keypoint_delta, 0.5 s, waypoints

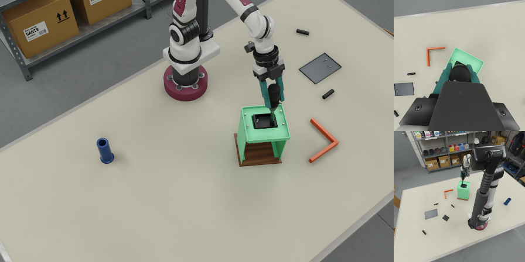R 234 1063 794, 25 92 -30, -88 9 -47, 35. Camera 2135, 0 84 54, 100 0 0

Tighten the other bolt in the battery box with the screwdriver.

R466508497499492488562491522
